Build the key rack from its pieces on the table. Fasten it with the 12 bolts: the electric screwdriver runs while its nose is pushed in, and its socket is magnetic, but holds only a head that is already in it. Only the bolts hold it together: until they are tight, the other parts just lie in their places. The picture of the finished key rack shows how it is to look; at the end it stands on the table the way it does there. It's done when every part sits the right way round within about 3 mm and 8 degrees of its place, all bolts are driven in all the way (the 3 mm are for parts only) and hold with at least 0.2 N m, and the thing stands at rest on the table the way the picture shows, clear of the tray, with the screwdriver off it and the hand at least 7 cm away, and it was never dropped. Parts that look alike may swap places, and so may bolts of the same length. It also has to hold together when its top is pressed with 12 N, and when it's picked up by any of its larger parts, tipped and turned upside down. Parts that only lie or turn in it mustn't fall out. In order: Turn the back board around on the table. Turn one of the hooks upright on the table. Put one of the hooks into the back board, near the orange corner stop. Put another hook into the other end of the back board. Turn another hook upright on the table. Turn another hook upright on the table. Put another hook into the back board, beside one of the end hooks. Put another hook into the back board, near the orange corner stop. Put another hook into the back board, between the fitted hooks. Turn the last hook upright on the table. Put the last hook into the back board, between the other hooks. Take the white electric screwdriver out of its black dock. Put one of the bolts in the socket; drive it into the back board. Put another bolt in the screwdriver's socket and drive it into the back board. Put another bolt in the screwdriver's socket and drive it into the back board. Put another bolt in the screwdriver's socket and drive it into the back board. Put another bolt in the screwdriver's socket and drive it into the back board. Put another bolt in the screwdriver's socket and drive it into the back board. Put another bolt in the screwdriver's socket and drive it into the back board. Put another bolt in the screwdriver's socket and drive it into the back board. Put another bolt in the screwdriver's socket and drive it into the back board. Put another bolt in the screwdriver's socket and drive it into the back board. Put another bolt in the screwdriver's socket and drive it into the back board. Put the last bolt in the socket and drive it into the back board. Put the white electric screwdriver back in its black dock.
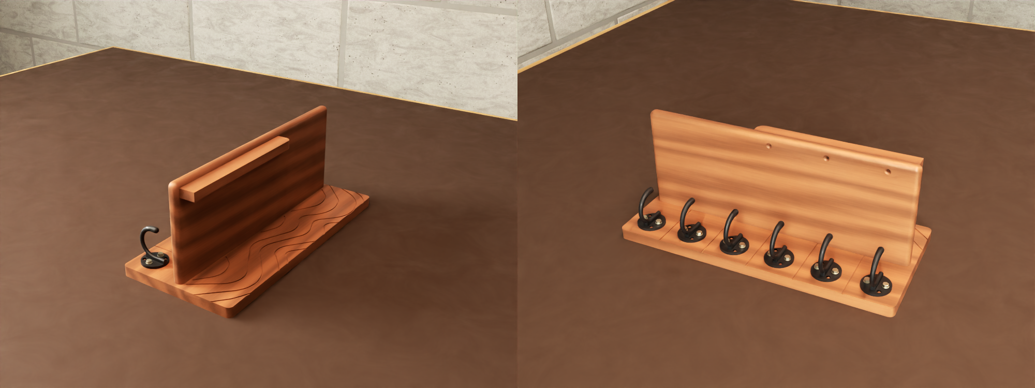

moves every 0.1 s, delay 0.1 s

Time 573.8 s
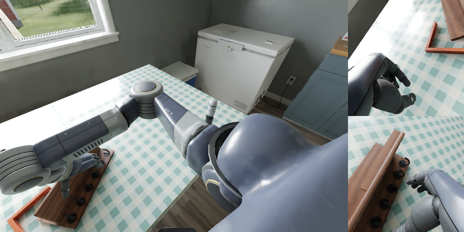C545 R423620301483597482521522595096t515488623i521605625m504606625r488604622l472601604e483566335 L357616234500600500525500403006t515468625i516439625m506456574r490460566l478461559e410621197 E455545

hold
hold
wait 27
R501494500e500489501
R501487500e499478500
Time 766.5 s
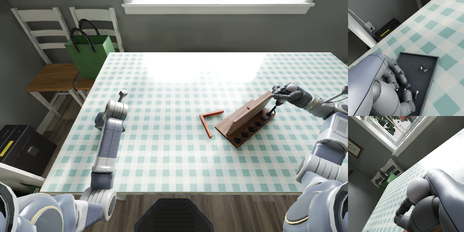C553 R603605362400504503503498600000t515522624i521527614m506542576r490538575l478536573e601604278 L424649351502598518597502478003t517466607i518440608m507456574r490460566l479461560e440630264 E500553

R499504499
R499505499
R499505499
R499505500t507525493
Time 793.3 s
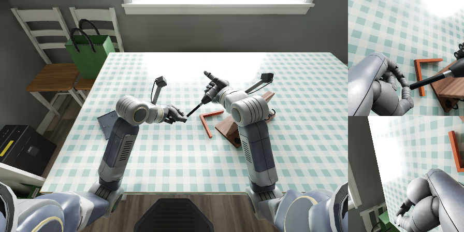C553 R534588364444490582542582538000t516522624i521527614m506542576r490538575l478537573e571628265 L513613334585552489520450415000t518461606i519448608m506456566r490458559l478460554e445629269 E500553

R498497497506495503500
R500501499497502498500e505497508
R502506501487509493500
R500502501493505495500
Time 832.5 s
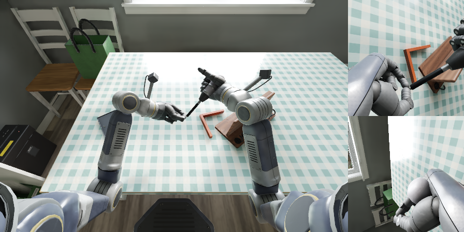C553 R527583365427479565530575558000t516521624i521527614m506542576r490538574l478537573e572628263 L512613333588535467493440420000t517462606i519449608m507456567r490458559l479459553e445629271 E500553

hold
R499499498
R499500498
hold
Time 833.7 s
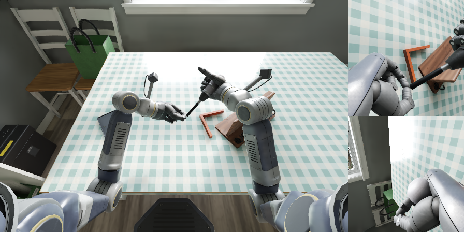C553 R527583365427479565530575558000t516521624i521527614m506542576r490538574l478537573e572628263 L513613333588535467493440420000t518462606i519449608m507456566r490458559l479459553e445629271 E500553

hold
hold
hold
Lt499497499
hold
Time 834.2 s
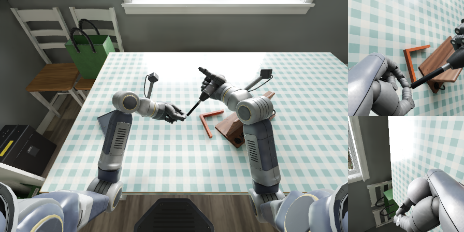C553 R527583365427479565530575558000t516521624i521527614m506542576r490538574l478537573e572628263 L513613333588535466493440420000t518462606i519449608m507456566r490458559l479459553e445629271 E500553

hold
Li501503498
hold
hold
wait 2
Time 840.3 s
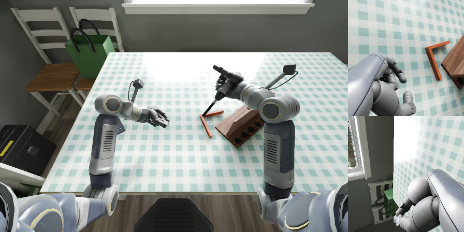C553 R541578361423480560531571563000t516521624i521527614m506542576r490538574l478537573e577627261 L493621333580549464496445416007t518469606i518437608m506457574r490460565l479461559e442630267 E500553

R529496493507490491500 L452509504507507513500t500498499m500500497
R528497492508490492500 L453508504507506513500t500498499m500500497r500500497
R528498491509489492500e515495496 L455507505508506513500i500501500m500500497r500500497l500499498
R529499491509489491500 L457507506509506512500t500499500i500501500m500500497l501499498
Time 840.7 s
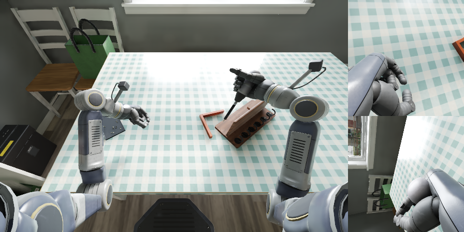C553 R552577357414484548530561573000t516521624i521527614m506542576r490538574l478537573e582625259 L474625335567565463497453412002t518466605i518440607m506457571r490460563l479461557e437628269 E500553

R530501491510489491500 L457509507509506512500t500499500i500501500m500500497r500499498l500499498
R529502492511488492500 L456510507509507512500t500502501i500499501m500500506r500500505l500501505
R529504492511488493500 L456510508510507512500l500501505
R529505491511488493500 L456511509510506512500
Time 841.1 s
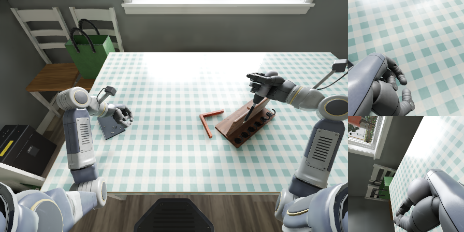C553 R564577353405489531523546586000t516521624i521527614m506542576r490538574l478537573e588623258 L454629338551580467497464407000t518464605i518441607m506457568r490459560l479460555e433627270 E500553

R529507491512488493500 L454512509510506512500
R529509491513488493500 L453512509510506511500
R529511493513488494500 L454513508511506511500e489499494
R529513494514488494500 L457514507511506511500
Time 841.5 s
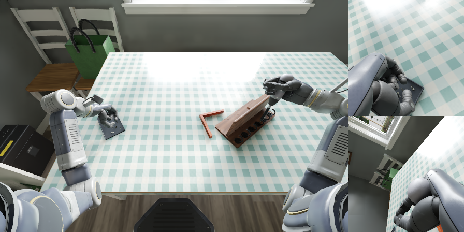C553 R579581349401495509508525596000t516521624i521527614m506542576r490538574l478537573e594619260 L431636344531592477492479403003t518466606i518440608m506457574r490460566l479461559e429627269 E500553

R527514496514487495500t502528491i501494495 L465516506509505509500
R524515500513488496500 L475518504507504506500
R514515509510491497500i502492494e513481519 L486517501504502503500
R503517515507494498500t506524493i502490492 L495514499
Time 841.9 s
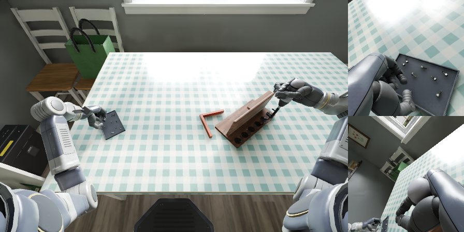C553 R590587347400501493493507599000t513523623i521528615m506542576r490538574l478537573e600612267 L417642347518598487486490401003t518466606i518440608m506457574r490460566l479461559e426627266 E500553

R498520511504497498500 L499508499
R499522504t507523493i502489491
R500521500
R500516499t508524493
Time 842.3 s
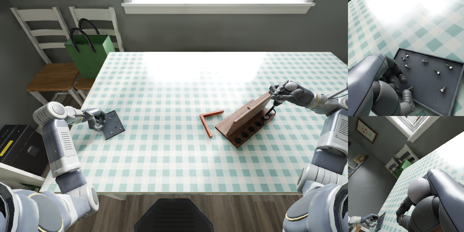C553 R593595351401504485485498599000t512524623i521529615m506542576r490538574l478537573e601608272 L414647347516598489486492401003t518466606i518440608m506457574r490460566l479461559e427628264 E500553

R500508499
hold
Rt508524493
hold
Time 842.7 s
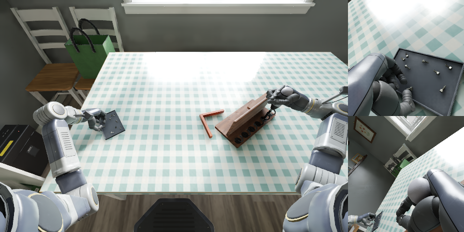C553 R593602352401504485485498599000t512524623i521529615m506542576r490538574l478537573e601608272 L414647347516598490486492401003t518466606i518440608m506457574r490460566l479461559e427628264 E500553

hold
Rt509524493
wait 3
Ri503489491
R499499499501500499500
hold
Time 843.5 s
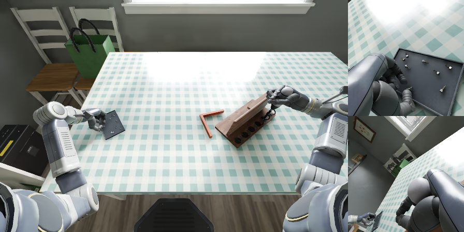C553 R593602352401504485485499599000t513524623i521529615m506542576r490538574l478537573e601608272 L414647347516598489486492401003t518466606i518440608m506457574r490460566l479461559e427628264 E500553

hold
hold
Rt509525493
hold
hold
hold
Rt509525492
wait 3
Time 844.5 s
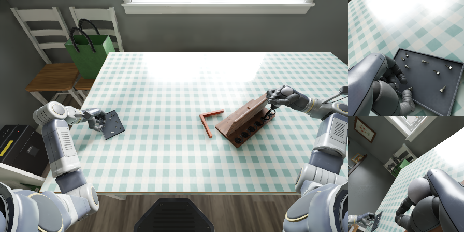C553 R593602352401504485485498599000t514523623i521529615m506542576r490538574l478537573e601609272 L414647347516598489486492401003t518466606i518440608m506457574r490460566l479461559e427628264 E500553

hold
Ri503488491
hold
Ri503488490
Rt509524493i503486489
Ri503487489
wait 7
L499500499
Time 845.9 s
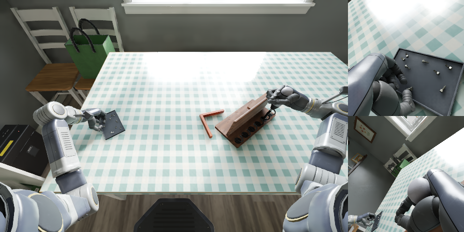C553 R593602352401504485485498599000t515523624i521528615m506542576r490538574l478537573e601609272 L414647347516598489486492401003t518466606i518440608m506457574r490460566l479461559e427628264 E500553

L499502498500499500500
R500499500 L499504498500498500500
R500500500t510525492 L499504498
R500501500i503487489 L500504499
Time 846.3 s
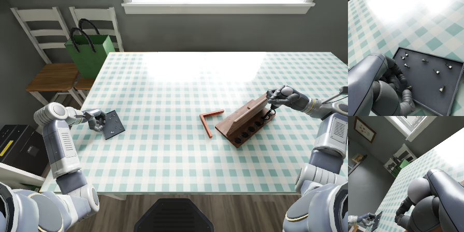C553 R593602352401504485485498599000t515523624i521528615m506542576r490538574l478537573e601608272 L414648347516598490487492401003t518466606i518440608m506457574r490460566l479461559e428628263 E500553

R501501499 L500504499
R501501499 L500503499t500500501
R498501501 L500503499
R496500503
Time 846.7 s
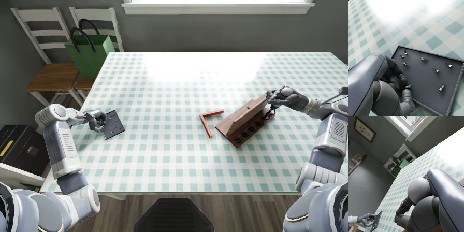C553 R594603352401504485485498599000t515523624i521528615m506542576r490538574l478537573e601608273 L414649347516598490488492401003t518466605i518440608m506457574r490460566l479461559e428629263 E500553

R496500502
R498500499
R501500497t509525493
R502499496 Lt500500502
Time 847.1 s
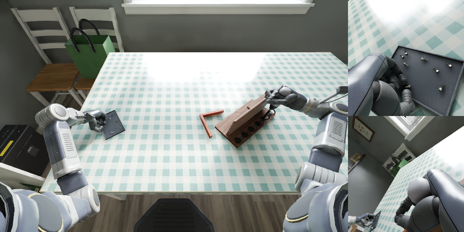C553 R593603353401505486486499599000t515523624i521528615m506542576r490538574l478537573e600608273 L414649347516598490488492401003t518466605i518440608m506457574r490460566l479461559e428629263 E500553

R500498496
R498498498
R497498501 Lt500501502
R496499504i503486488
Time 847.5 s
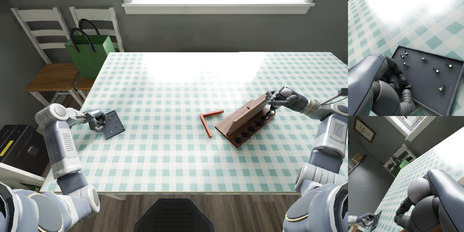C553 R593603352401504486485498599000t515523624i521528615m506542576r490538574l478537573e600608273 L414648347516598490488492401003t518466606i518440608m506457574r490460566l479461559e428629263 E500553

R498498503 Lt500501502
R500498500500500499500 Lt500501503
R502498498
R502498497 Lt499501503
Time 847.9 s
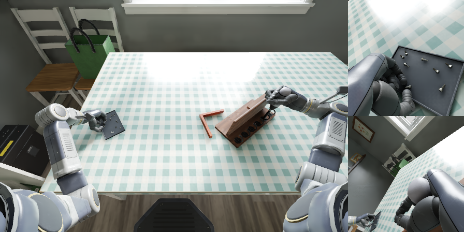C553 R593603353401505486486499599000t515523624i521528615m506542576r490538574l478537573e601608274 L414648347516598490488492401003t518466606i518440608m506457574r490460566l479461559e428629263 E500553

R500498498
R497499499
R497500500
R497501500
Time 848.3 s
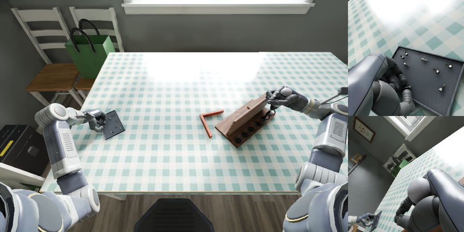C553 R594603353401504486485498599000t515523624i521528615m506542576r490538574l478537573e600608273 L414648347516598490488492401003t517466607i518440608m506457574r490460566l479461559e428629264 E500553

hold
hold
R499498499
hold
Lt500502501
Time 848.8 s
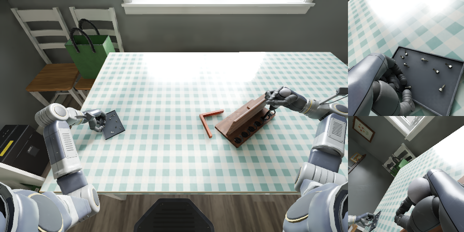C553 R593604353401505486485498599000t515523624i521528615m506542576r490538574l478537573e600608273 L414648347516598490488492401003t517466607i518440608m506457574r490460566l479461559e428628264 E500553

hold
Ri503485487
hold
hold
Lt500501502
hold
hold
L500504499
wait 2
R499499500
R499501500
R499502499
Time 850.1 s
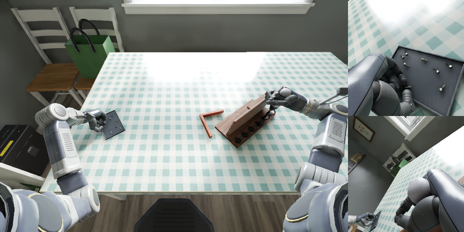C553 R593604353401505486485498599000t515522624i521528615m506542576r490538574l478537573e600608273 L414648347516598490488492401003t518466606i518440608m506457574r490460566l479461559e428628264 E500553

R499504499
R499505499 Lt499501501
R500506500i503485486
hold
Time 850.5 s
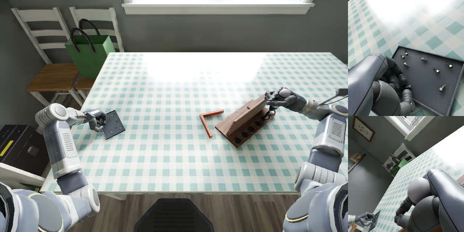C553 R593605353401505486485498599000t515522624i521528615m506542576r490538574l478537573e601608274 L414648347516598490488492401003t518466606i518440608m506457574r490460566l479461559e428629264 E500553

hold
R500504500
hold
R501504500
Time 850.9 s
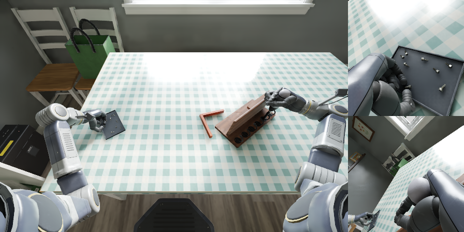C553 R594605353401506486485498599000t515522624i521528614m506542576r490538574l478537573e601608274 L414649347516598490488492401003t518466605i518440608m506457574r490460566l479461559e429629264 E500553

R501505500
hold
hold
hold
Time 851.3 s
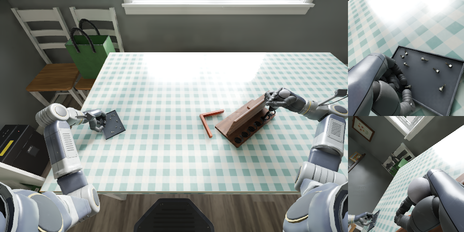C553 R594606353401506486485498599000t515522624i521528614m506542576r490538574l478537573e601608274 L415649348516598490488492401003t518466605i518440608m506457574r490460566l479461559e429629264 E500553

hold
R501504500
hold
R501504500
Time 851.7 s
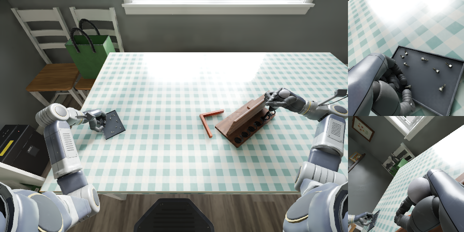C553 R594606353401505486486498599000t515522624i521528614m506542576r490538574l478537573e601608274 L414649347516598490488492401003t518466605i518440608m506457574r490460566l479461559e429629264 E500553

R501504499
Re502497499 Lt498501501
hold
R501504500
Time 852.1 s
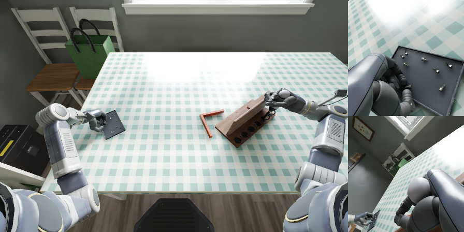C553 R594606353401505485485498599000t515522624i521527614m506542576r490538574l478537573e601608274 L414649347516598490488492401003t518466605i518440608m506457574r490460566l479461559e429629264 E500553

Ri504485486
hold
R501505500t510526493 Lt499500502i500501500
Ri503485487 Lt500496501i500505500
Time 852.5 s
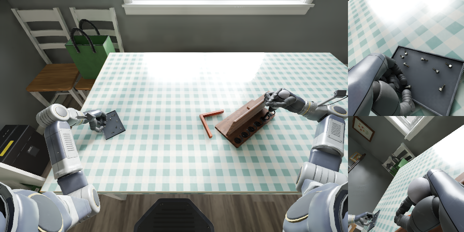C553 R594607353401505485485498599000t515522624i521527614m506542576r490538574l478537573e601608274 L415649347516598490488492401003t517466605i518440608m506457574r490460566l479461559e429629264 E500553

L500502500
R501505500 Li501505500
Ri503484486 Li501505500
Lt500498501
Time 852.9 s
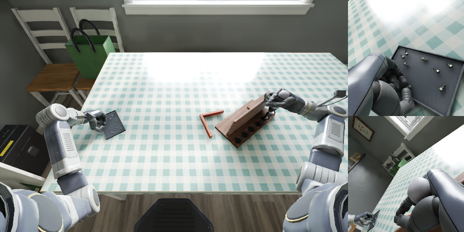C553 R594607353401505486485498599000t516522624i521528615m506542576r490538574l478537573e601608274 L414649348516598490488492401000t518463605i519445608m506457574r490460566l479461559e429629264 E500553

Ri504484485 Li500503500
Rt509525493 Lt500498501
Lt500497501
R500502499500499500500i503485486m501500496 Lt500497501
